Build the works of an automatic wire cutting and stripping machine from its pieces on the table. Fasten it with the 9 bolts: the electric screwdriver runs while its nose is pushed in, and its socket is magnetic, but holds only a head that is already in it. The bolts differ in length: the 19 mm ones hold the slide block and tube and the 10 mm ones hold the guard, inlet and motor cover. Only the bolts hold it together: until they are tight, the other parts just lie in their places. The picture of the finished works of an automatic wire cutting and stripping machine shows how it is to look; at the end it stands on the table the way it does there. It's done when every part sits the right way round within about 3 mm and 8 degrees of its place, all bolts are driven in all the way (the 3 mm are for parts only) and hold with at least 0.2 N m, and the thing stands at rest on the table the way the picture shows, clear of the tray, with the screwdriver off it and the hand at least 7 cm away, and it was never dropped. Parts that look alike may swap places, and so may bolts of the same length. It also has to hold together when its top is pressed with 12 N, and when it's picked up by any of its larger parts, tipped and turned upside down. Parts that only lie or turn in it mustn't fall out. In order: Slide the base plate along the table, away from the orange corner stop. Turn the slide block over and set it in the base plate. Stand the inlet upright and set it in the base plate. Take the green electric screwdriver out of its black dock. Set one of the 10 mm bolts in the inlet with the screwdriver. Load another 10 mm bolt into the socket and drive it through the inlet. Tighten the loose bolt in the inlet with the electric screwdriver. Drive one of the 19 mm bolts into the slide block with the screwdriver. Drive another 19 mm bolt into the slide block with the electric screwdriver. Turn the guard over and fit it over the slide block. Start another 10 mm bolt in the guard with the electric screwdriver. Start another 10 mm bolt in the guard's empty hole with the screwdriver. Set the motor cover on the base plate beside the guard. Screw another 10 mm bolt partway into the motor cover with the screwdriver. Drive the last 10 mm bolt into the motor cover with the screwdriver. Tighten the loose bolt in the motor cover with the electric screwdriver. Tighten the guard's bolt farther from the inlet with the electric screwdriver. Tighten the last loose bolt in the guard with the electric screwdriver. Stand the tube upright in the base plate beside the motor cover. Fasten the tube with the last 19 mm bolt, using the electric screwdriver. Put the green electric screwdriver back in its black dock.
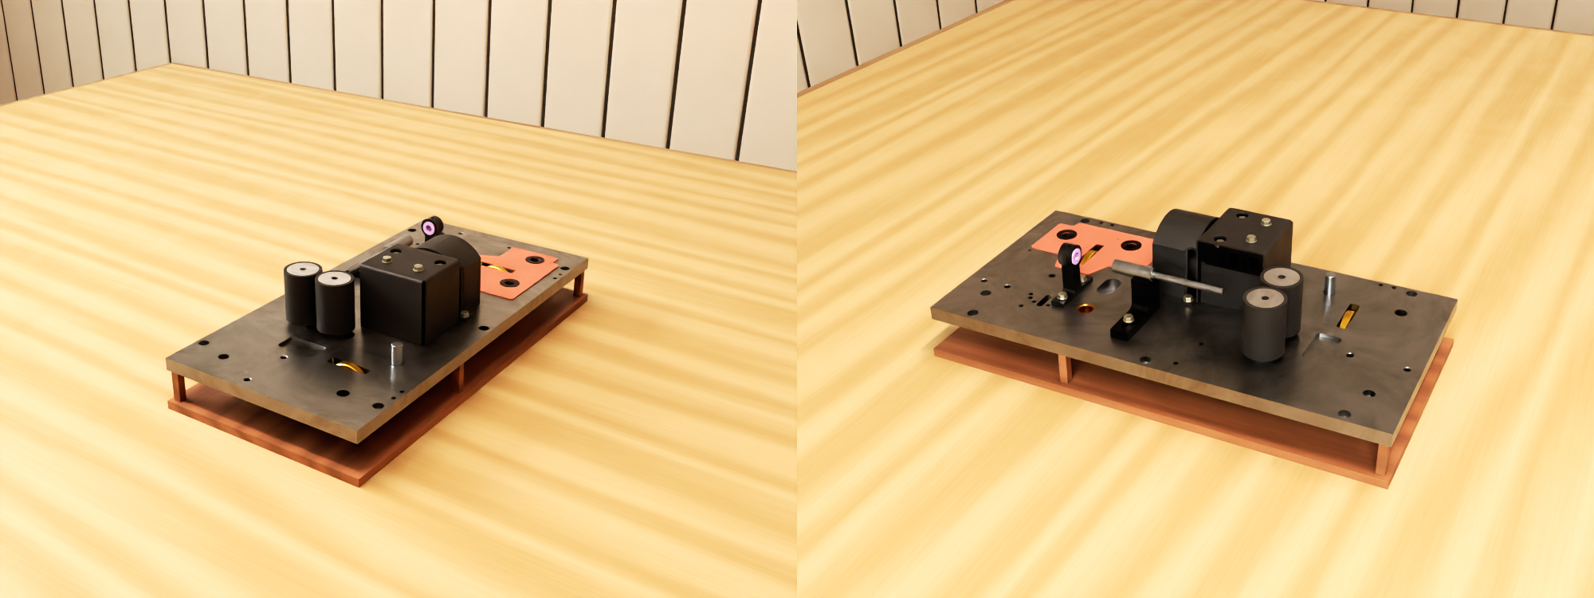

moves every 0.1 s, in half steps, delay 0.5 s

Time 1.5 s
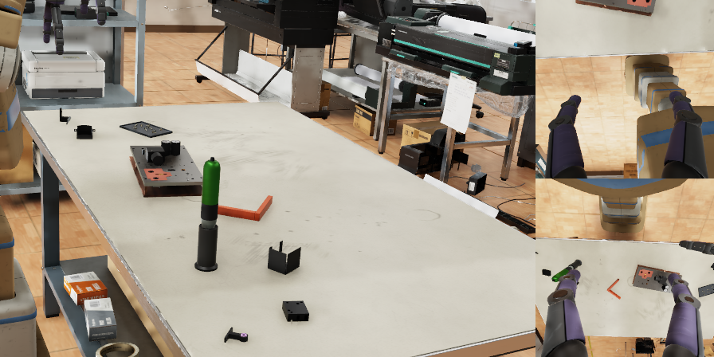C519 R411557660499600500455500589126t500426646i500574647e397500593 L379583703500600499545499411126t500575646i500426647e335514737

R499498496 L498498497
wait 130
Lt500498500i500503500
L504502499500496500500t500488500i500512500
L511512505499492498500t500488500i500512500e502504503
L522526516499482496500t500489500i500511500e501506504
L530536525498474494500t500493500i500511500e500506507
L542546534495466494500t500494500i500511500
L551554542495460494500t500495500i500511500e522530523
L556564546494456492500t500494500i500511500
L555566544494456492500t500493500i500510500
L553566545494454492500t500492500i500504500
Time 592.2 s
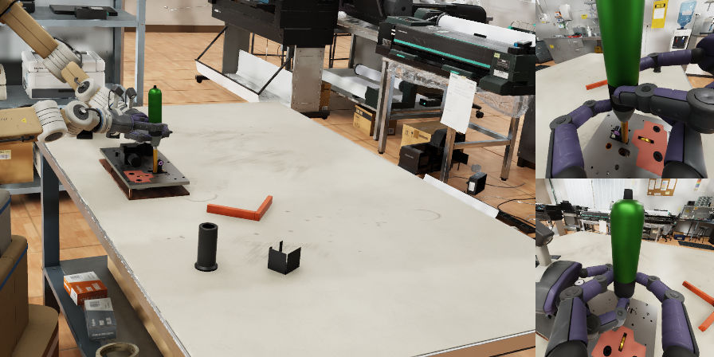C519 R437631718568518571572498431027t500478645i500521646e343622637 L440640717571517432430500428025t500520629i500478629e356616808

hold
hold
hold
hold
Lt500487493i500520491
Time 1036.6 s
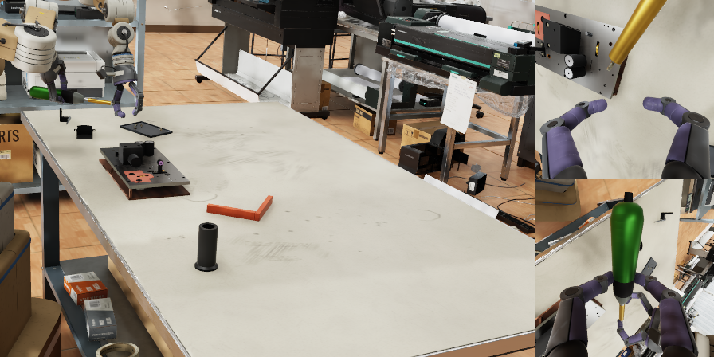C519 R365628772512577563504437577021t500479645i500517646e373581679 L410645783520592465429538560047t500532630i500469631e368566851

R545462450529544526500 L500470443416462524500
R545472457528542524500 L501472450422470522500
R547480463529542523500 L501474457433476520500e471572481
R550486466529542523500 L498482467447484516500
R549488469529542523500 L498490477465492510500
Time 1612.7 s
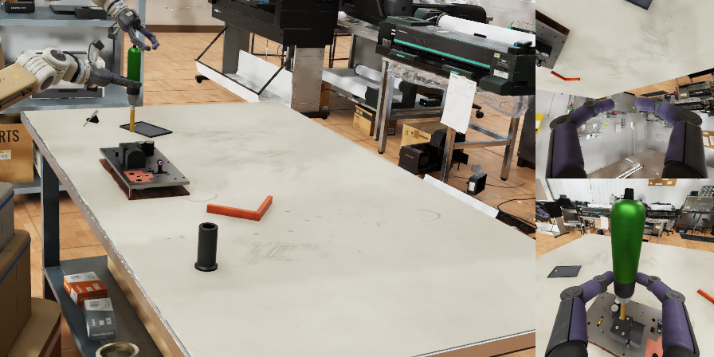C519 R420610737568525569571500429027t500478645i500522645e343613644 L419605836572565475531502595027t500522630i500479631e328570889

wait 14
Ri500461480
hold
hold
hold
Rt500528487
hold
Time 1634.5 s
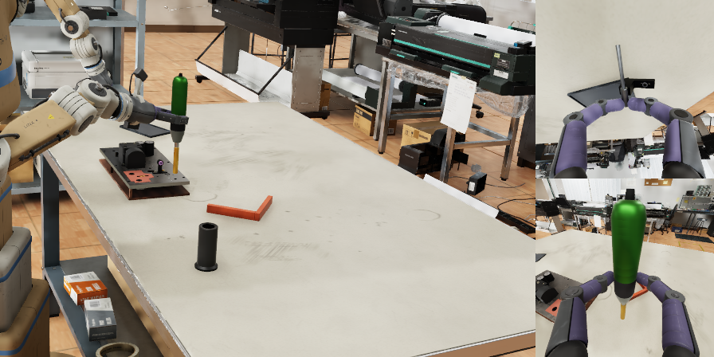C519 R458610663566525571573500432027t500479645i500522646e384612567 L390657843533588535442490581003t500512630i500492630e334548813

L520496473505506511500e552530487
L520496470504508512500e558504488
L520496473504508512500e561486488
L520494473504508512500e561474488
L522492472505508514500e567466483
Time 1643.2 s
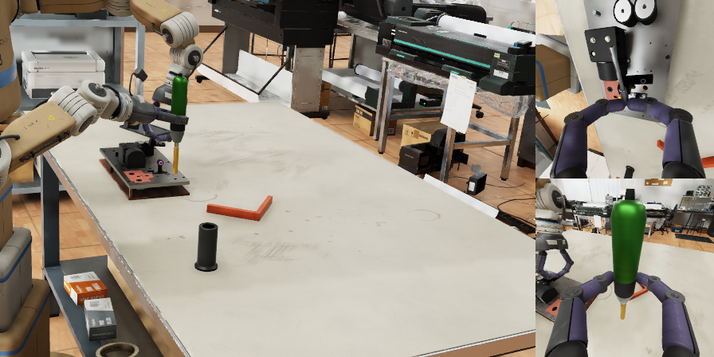C519 R458610662566525571573500432027t500478645i500522646e384612567 L438645727473594480586533539001t500511630i500493629e407556757

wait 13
Lt500489490
hold
hold
hold
hold
hold
hold
hold
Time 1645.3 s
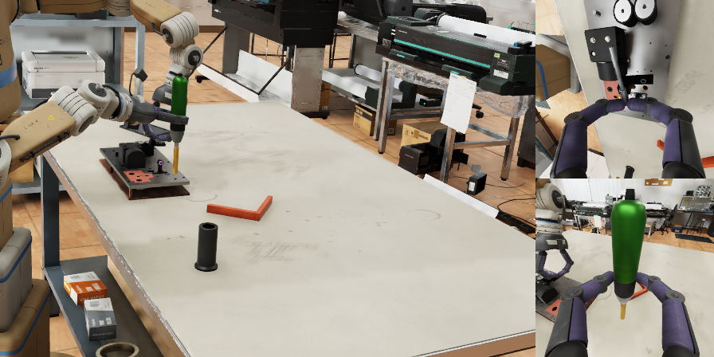C519 R458610662566525571573500432027t500478645i500522646e384612567 L438645727473594480586533539001t500511630i500493630e407556757

hold
hold
hold
hold
hold
hold
hold
hold
hold
hold
hold
hold
hold
hold
hold
hold
hold
hold
hold
hold
hold
hold
hold
hold
hold
Li500509496
hold
hold
hold
hold
hold
hold
hold
hold
hold
hold
Li500509497
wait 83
Lt500488489
hold
hold
Lt500489490
hold
hold
hold
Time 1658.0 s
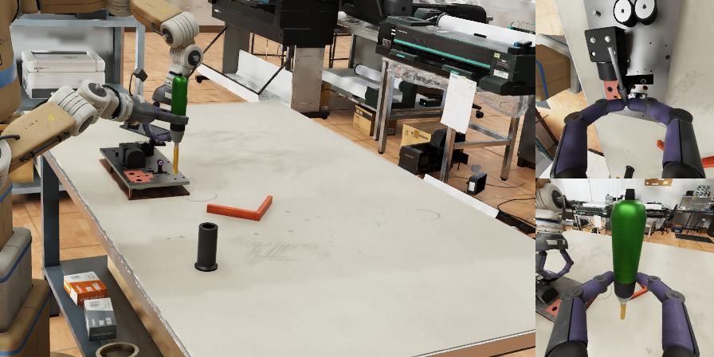C519 R458610662566525571573500432027t500478645i500522646e384612567 L438645727473594480586533539001t500511630i500493630e407556757

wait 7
L497500502497500500500
L497506502492502499500
L497514502487502499500
L500522503483504500500
L498528504483504500500
L498532504484502499500
L497528502490500500500
L497522502494500499500
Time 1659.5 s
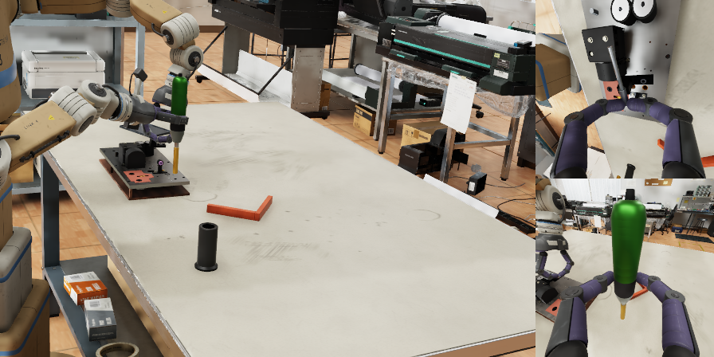C519 R458610662566525571573501432027t500478645i500522646e384612567 L438646727473593477586534537001t500511630i500493630e407557758

L496514501
L494508499
hold
hold
hold
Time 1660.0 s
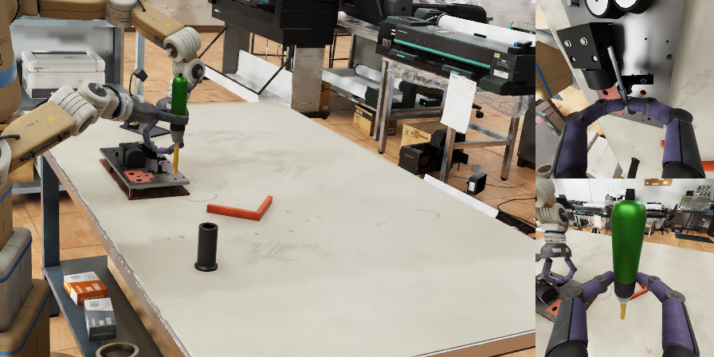C519 R458610663566525571573500432027t500478645i500522646e384612567 L438654727472590466587539531001t500511630i500493630e407564761

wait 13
L496498501
L496500501497500500500
L496502501
L497502500
L497502500499500498500
L496502501
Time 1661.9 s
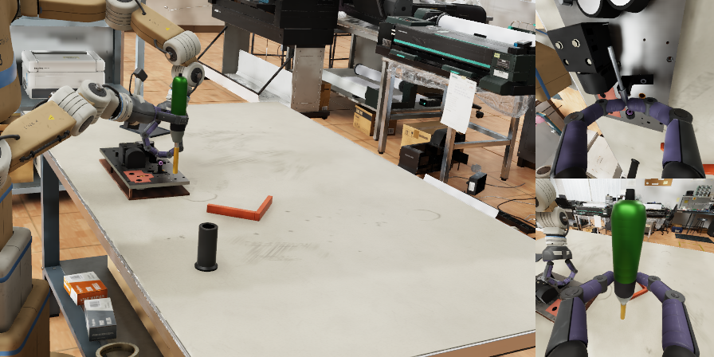C519 R458610662566525571573500432027t500478645i500522646e384612567 L438656727472590466587538531001t500511630i500493630e407566761

L496502501
L494500499
L496502498
L497502500
L496502501
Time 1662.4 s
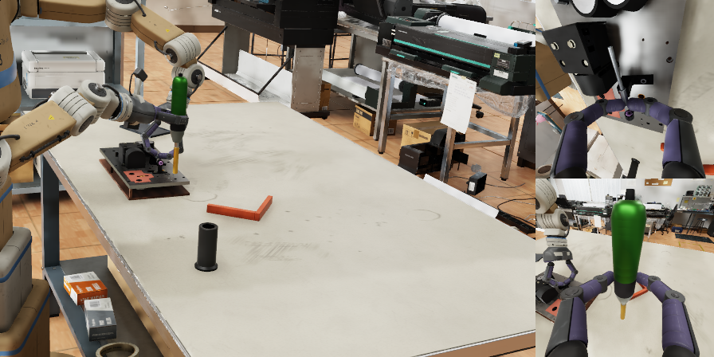C519 R458610662566525571573500432027t500478645i500522646e384612567 L438657727473589465587539530001t500511630i500493630e407567761

L496502501
L496496501
hold
hold
hold
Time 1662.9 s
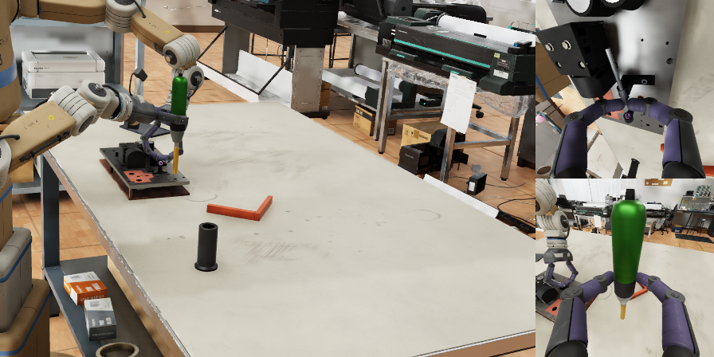C519 R458610662566525571573500432027t500478645i500522646e384612567 L438658727473589464587539530002t500511630i500493630e407568761

hold
Li500510496
hold
hold
hold
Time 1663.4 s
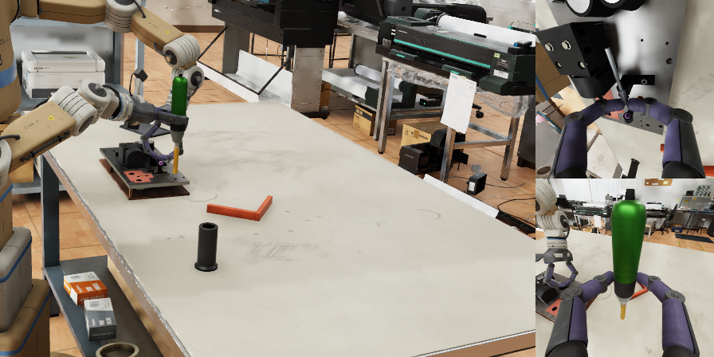C519 R458610662566525571573500432027t500478645i500522646e384612567 L438658727473589464587538530002t500511630i500492630e407568761

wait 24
Li500511495
hold
Lt500489491
hold
hold
hold
hold
hold
hold
hold
hold
hold
hold
hold
L496496501
L496494501
L498494501
L500496500
L499498498
L497500500
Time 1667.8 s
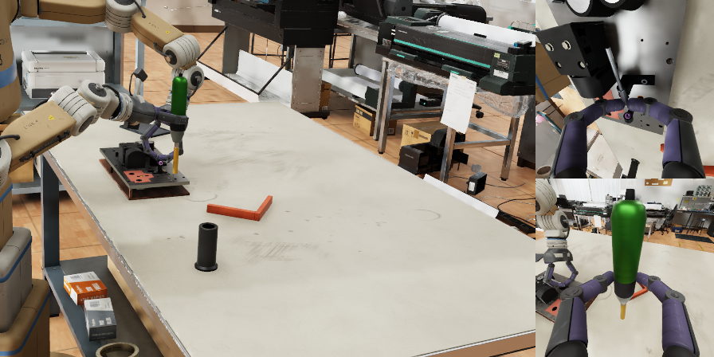C519 R458610662566525571573500432027t500478645i500522646e384612567 L438658727473589464587538530002t500511630i500492630e407568761

hold
L496500501
hold
hold
hold
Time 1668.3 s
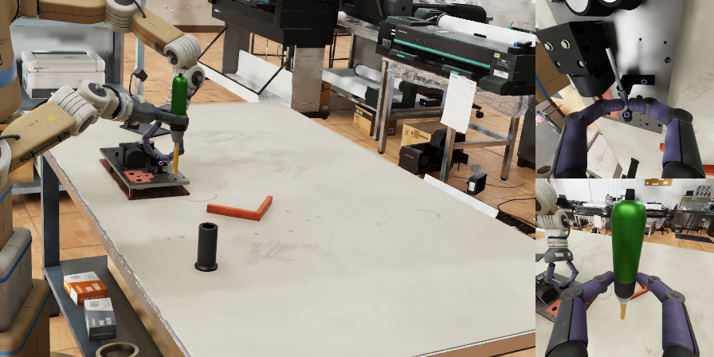C519 R458610662566525571573500432027t500478645i500522646e384612567 L439658727473589464587538530002t500511630i500493630e407568761

Lt500490491
hold
hold
hold
hold
hold
hold
hold
hold
hold
hold
hold
hold
hold
hold
Lt500490492
Li500511494
hold
hold
hold
hold
hold
hold
Li500512494
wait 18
Lt500495496i500506497
Lt500501500i500501500
Lt500502500i500498500
hold
Lt500502500i500498500
Lt500502500i500497500
Li500497500
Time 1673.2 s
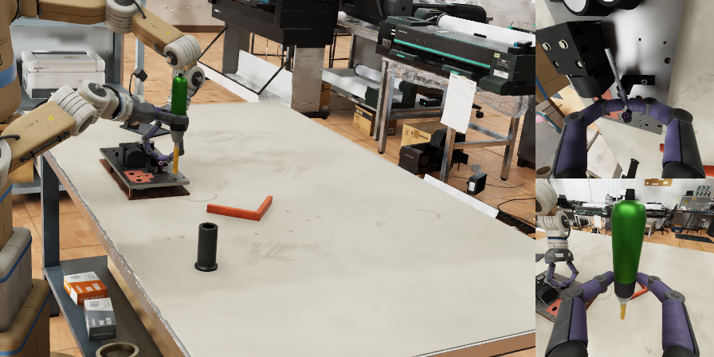C519 R458610662566525571573500432027t500478645i500522646e384612567 L439658727473589464587538530002t500511630i500492630e407568761

hold
Lt500503500i500495500
hold
hold
hold
hold
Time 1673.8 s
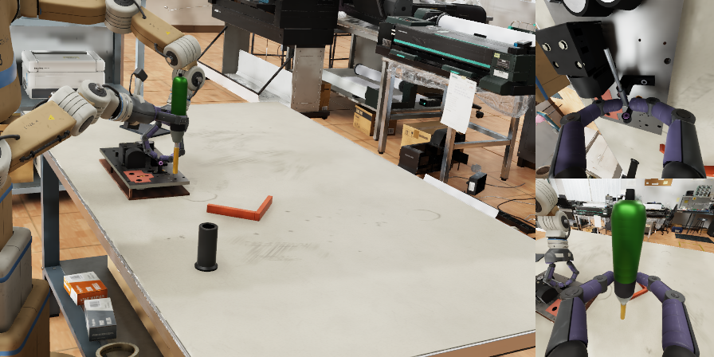C519 R458610662566525571573500432027t500478645i500522646e384612567 L439658727473589464587538530009t500514630i500489630e407568761

hold
hold
hold
hold
hold
hold
L496498501
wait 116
R496496501 L497496500
R494498505498496497500 L497492500
R487502509494490492500 L496486501
R479508515488482484500 L493476500
R468516521485476479500 L493466500t500498500
R460522529481470474500 L494454505499502491500t500496499i500503499
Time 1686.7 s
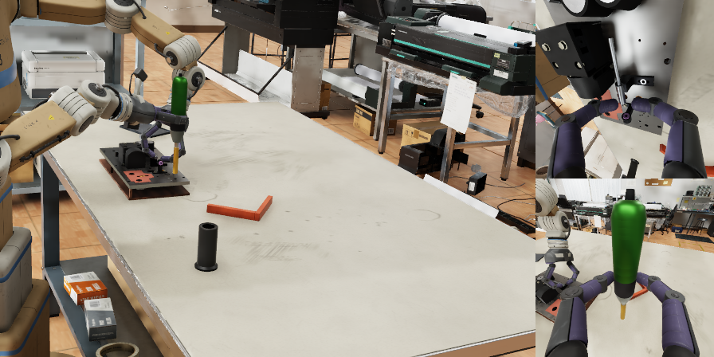C519 R458610662566525571573500432027t500478645i500522646e384612567 L439659727473589464587538530016t500517630i500484630e407568761

R454526536478466469500 L494446512496504481500t500495498i500507497
R454524536478464467500 L492446523494508465500t500494498i500509496
R454522536482462466500 L492452533493510450500
R455522533484462465500 L494460549492514434500t500503502i500496503
R456522532484464465500 L495472561493516426500
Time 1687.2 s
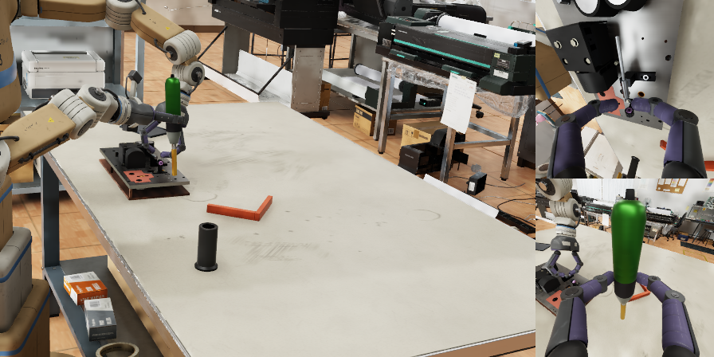C519 R454612666560524576580488441027t500478645i500522646e383613566 L439655727473589464587538530016t500517630i500484630e407565762

R456522535487464462500 L491480576495516425500
R456522537490464463500 L487490587500514433500
R457522536492464461500 L487500594505512446500
R456522535493464460500 L490508599512510462500
R456522535496466461500 L492516598517510480500
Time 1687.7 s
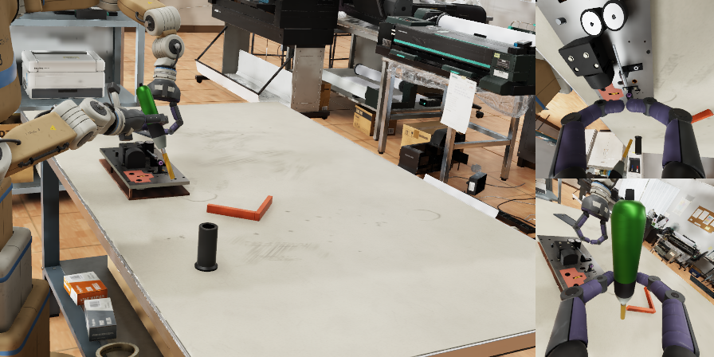C519 R442620675541523588585456472027t500478645i500522646e383613567 L439643734503592462597506522002t500510628i500492627e392558789

R456524535496466461500 L492522595524510495500
R456524535498464460500 L494532591528510512500e516488495
R458524533501466460500 L499540583533512525500
R458524533505466459500 L501548579539514540500
R459524532508466460500 L499554570541516552500
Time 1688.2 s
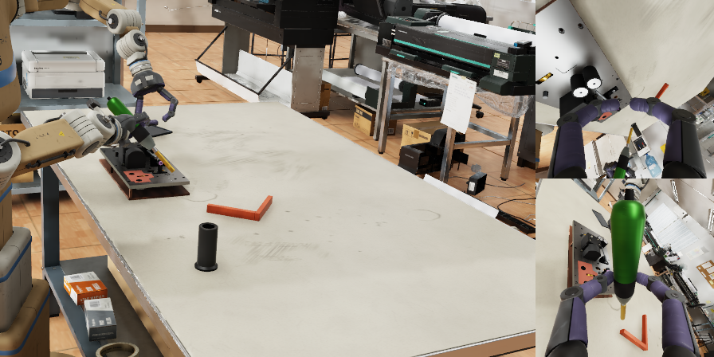C519 R430626685518521596569427503027t500478645i500522646e386613571 L438641757545580461589454509012t500515630i500486631e362564811

R459522532508466460500 L501552556539514553500
R456522532509468461500 L499546540534514550500
R458520528510472466500 L498534521526510538500
R465518523509478471500 L500522507518506524500
R473512517506484478500 L499512498
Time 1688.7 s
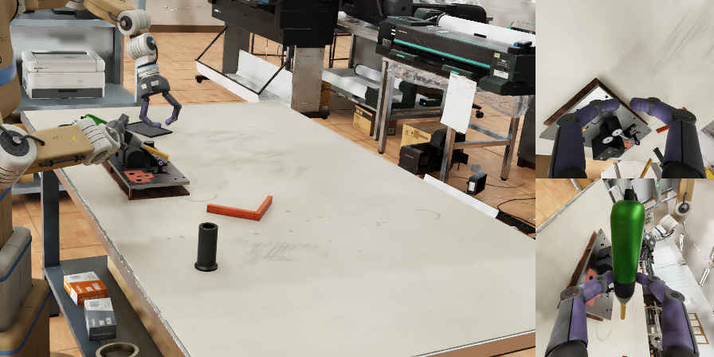C519 R419634694495518598535408519027t500478645i500522646e391613579 L436652781530593478594467488013t500515630i500486631e367562808

R481506511504488485500 L498502497505502504500
R490502503502494493500
hold
hold
hold
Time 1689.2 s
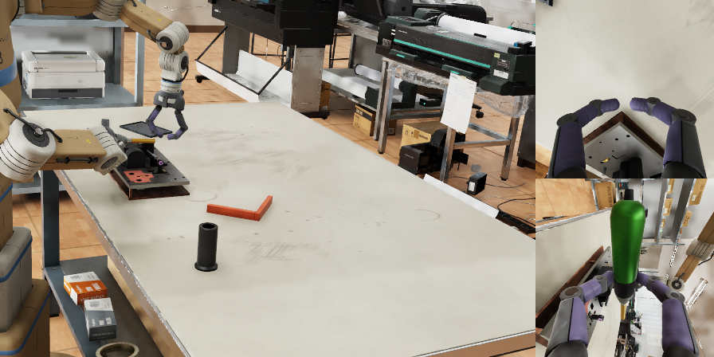C519 R408640702475515596499401515027t500478645i500522646e396611589 L436663792492600500596508474013t500515630i500486631e394565787

hold
hold
B498503500
B495511500
B491520500
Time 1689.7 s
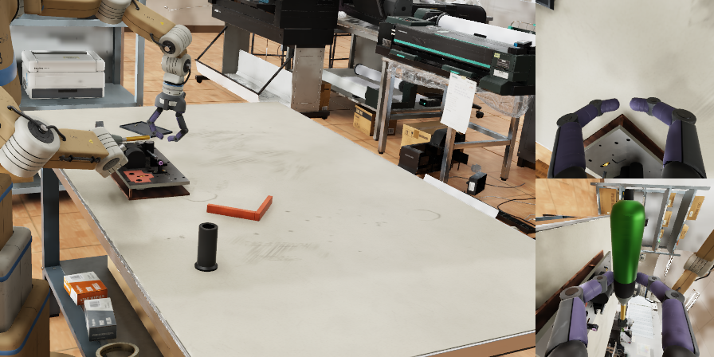C519 R406642704471514594492401512027t500478645i500522646e396611591 L436664792490599502596510474013t500515630i500486631e395566785

B486529500
B482537500
B479543500
R498496501 B477548499
B475552499
B473556500
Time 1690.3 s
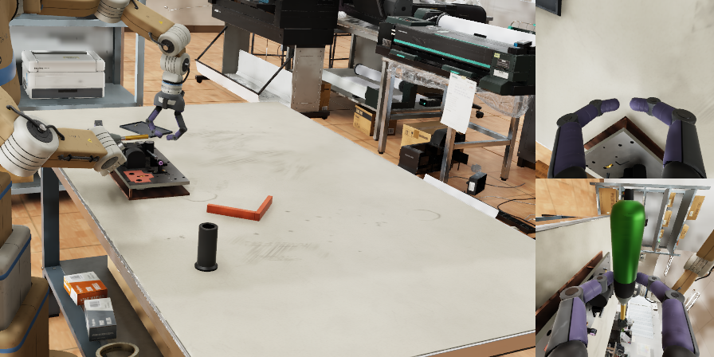C519 R404642707471514595492401512027t500478645i500522646e394611595 L434664795490599503596510474013t500515630i500486631e393566789

B473555500
B474554500
B476551500
B478547500
B480542500
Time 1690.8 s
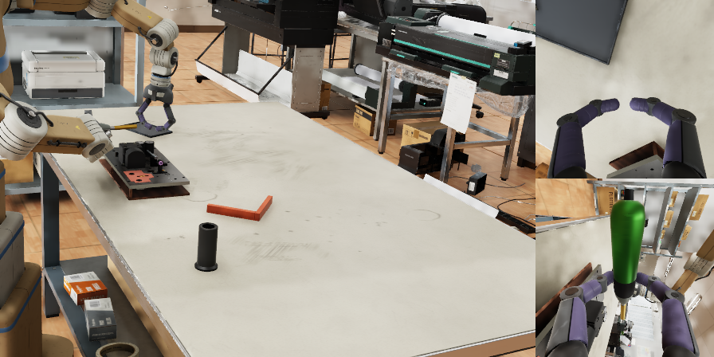C519 R392642730471514595492401513027t500478645i500522646e382611618 L422664818490599503596510473013t500515630i500486631e382566812

B484534500
B488526500
B492516500
B496507500
hold
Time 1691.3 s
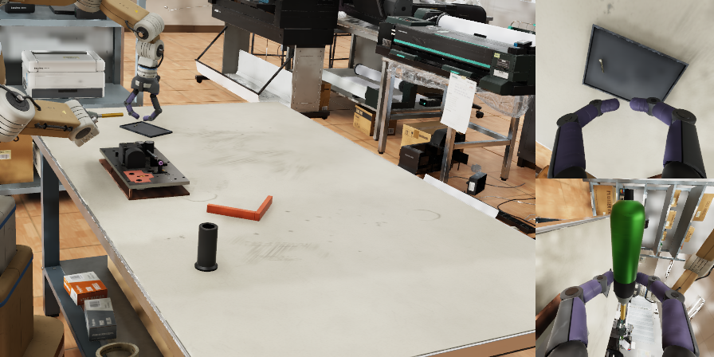C519 R378642757471515595492401513027t500478645i500522646e368611644 L408664844490599502596510473013t500515630i500486631e368566838

hold
hold
hold
hold
hold
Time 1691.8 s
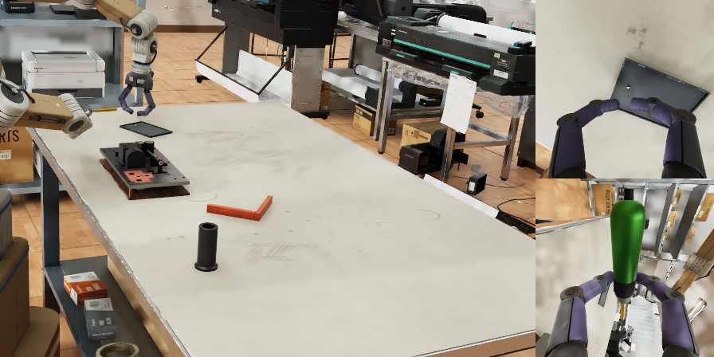C519 R372642768471515595492401513027t500478645i500522646e362611655 L402664856490599502596510473013t500515630i500486631e362566849

hold
hold
hold
hold
hold
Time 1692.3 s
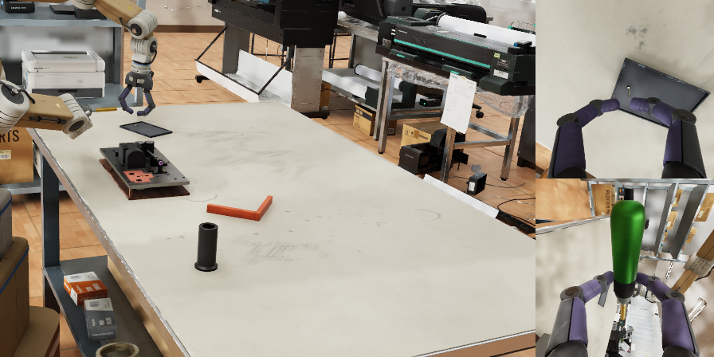C519 R372642768471515595492401513027t500478645i500522646e362611656 L402664856490599502596510473013t500515630i500486631e362566849

hold
R499498498
R500514500
R500532503
R500542503500498500500
R500540503
R498526501
R497508500
hold
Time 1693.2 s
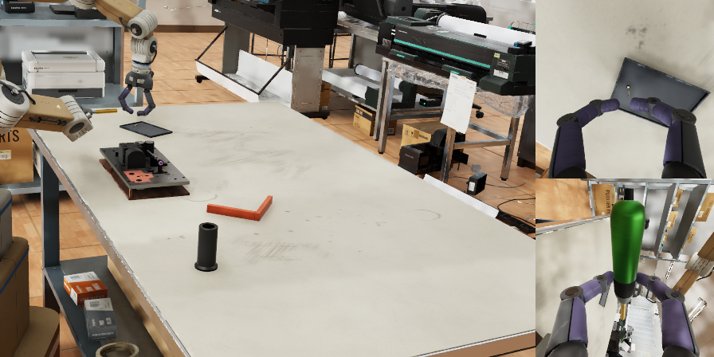C519 R373644768471515595492401513027t500478645i500522646e362611656 L402664856490599502596510473013t500515630i500486631e362566849

hold
hold
hold
hold
hold
hold
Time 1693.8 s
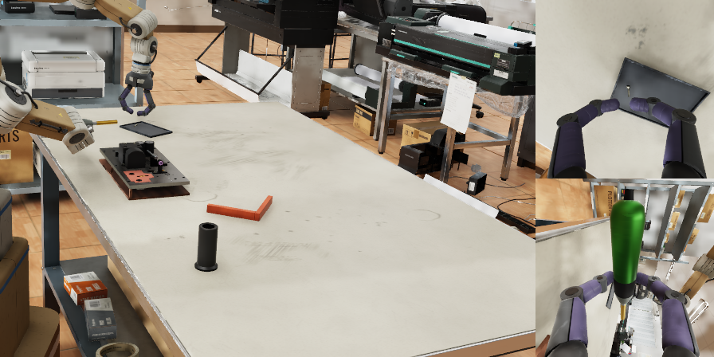C519 R373652769470514594492401512027t500478645i500522646e362613661 L402664856490599502596510473013t500515630i500486631e362566849

hold
hold
hold
hold
Ri500461479
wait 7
Lt500497500i500503500
L498500497t500497499i500504498
L498506497t500495497i500508496
L500514497500498500500t500493496i500510494
L500520497i500508496
L500524497502498499500t500496499i500504498
L502524499502498499500t500504503i500495504e507536482
L499520498
L496514498i500495503
L496504498
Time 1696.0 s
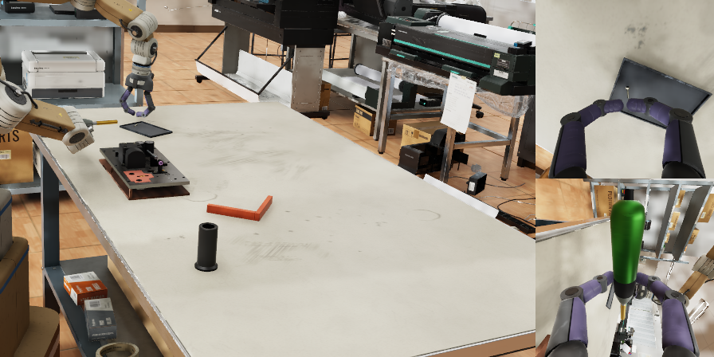C519 R373651769470515594492401513027t500478645i500522646e362613661 L403666856490599502596510474000t500509627i500492627e362568848

hold
hold
hold
hold
hold
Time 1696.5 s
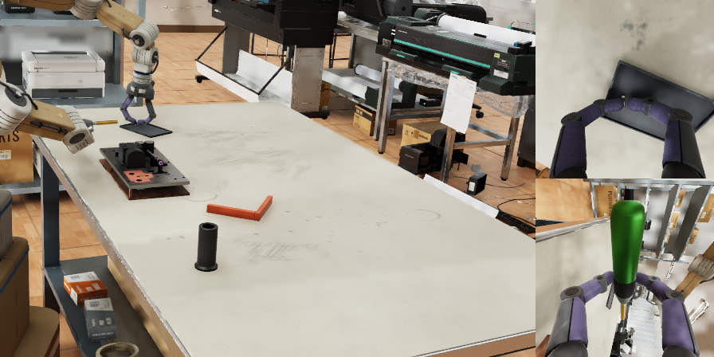C519 R373651769470515594492401513027t500478645i500522646e362613661 L403672856490599503596510475004t500511629i500490630e364574846

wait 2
L496498498
L496500498
hold
Lt500499500
L496498498t500497499i500503498
L498498497t500496498i500506497
L499498496499500496500
L502498496497500492500t500498499
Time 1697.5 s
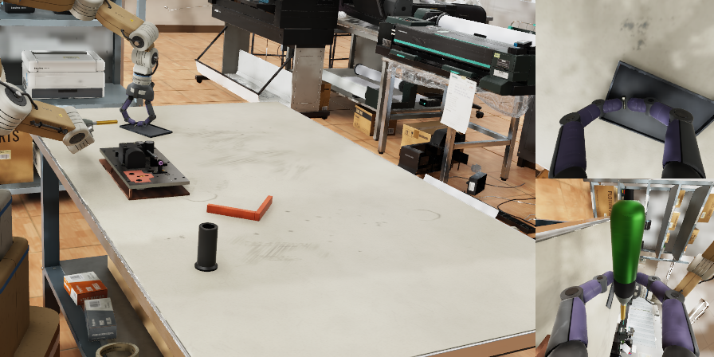C519 R373651769470515594492401513027t500478645i500522646e362613661 L403673856490599503596510475006t500512630i500489630e364574846

L505498496497500492500t500502502i500498503
L506498495499500491500i500497503
L505498494499500491500
L504500495499500491500
L502500496498500494500t500502502
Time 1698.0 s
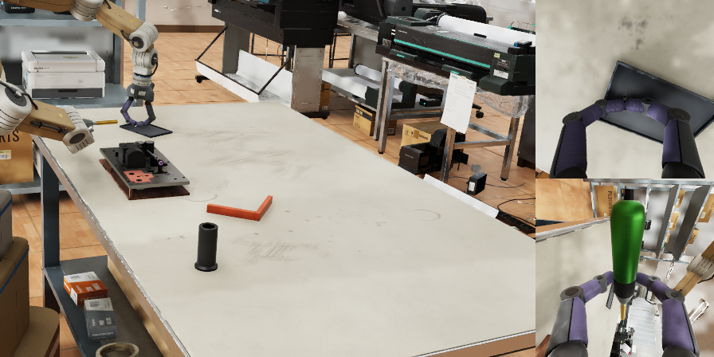C519 R373651769470515594492401513027t500478645i500522646e362613661 L404674855492600502596508475000t500508628i500493628e363575846

Lt500497502i500504501
hold
Lt500496501i500504501
Lt500501499i500501499
Lt500499498i500504497
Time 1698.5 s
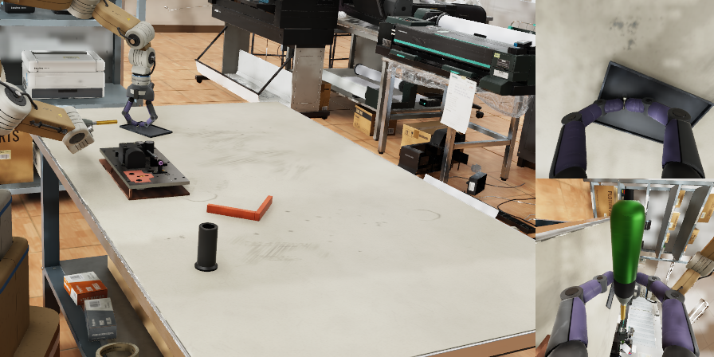C519 R373651769470515594492401513027t500478645i500522646e362613661 L406674855499600501597501475001t500509629i500491630e361574850

L496500498i500505497
L496498498i500504498
hold
L496500498
hold
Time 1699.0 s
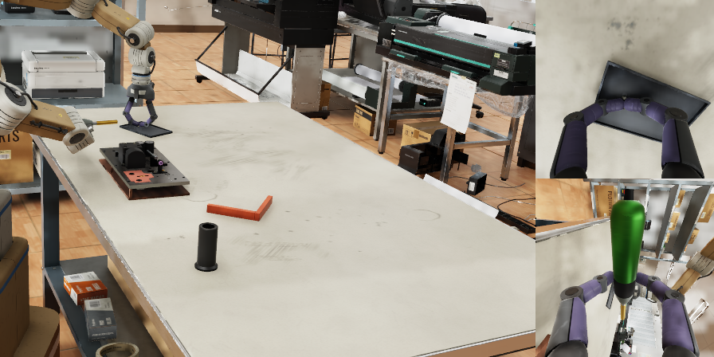C519 R373651769470515594492401513027t500478645i500522646e362613661 L406674855500600500597500475000t500507629i500493630e360574851

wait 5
Le501518492
hold
L494496499
L495494496
L495490496
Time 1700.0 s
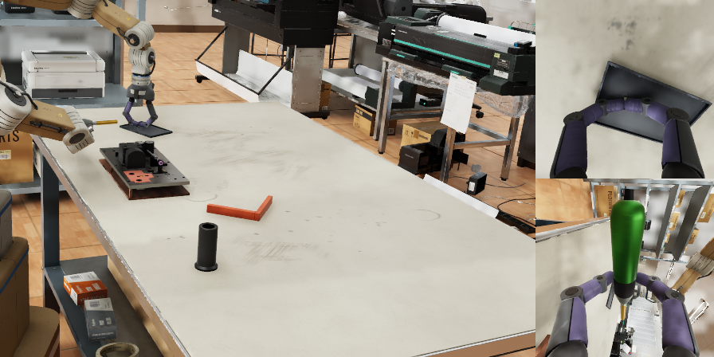C519 R373651769470515594492401513027t500478645i500522646e362613661 L406674855500600500597500475000t500507629i500493629e360574851

L496486498t500497499i500504498
hold
hold
Li500505498
hold
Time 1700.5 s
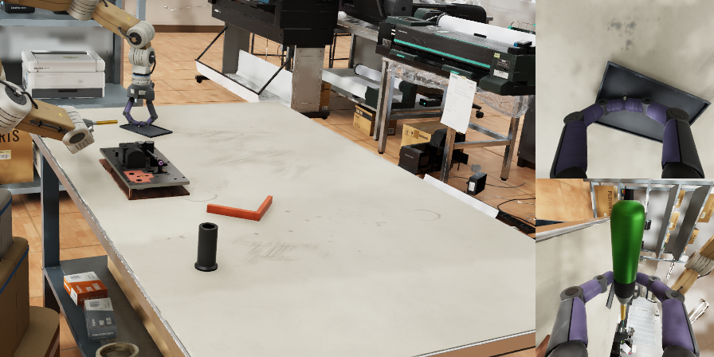C519 R373651769470515594492401513027t500478645i500522646e362613661 L406674855500600500597500475000t500507629i500493629e360575851

hold
Li500505497
hold
hold
hold
hold
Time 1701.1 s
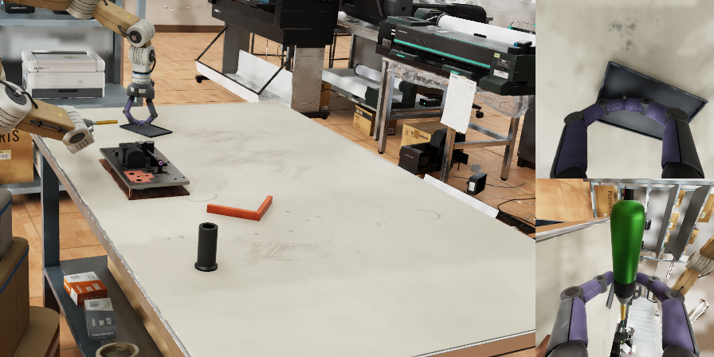C519 R373651769470515594492401513027t500478645i500522646e362613661 L406672855500600500597500475000t500507629i500494630e359574851

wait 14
L496494498
L496490498
L496478495500496500500
L497462492500492500500
L496444488500484500500
L494426482500474500500
L493414473500462500500
L494408462500450500500e500446503
L493410450500444503500e504436492
Re502500503 L490412438500438503500e507432485
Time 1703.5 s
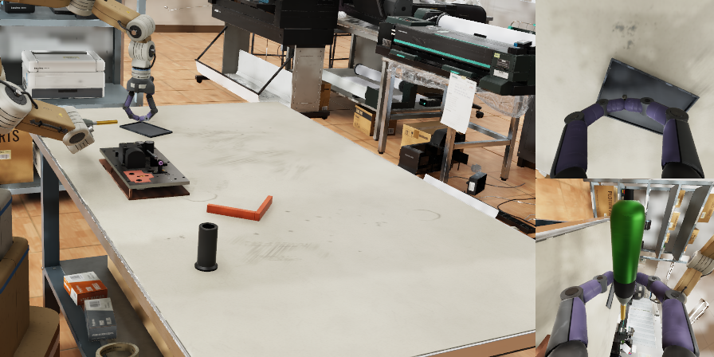C519 R373651769470515594492401513027t500478645i500522646e362613661 L406667854500600500598500479000t500507629i500494630e359572853

L485422429500434503500e507440482
L485428422500432500500e510438476
L483448419498430501500e514448468
L487460418498430501500
L489472414498430501500e524474458
